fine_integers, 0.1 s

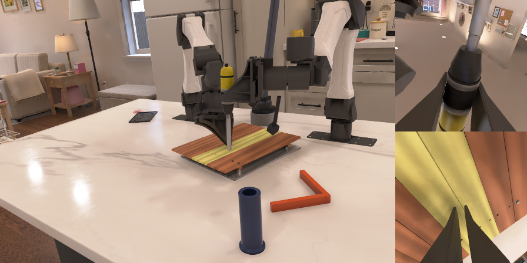R 346 65 56, 36 25 -90, 39 84 39, 9. L 433 127 215, 42 -91 3, 91 42 3, 32. Camera 1110 585 411, -73 -60 -32, -61 79 -10
34610,6549,5596,6687,27165,4827,928,43322,12718,21481,8841,13372,-8730,3165

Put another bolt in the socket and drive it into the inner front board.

34611,6533,5575,6711,27177,4833,948,43256,12762,21148,8739,13768,-8869,2647
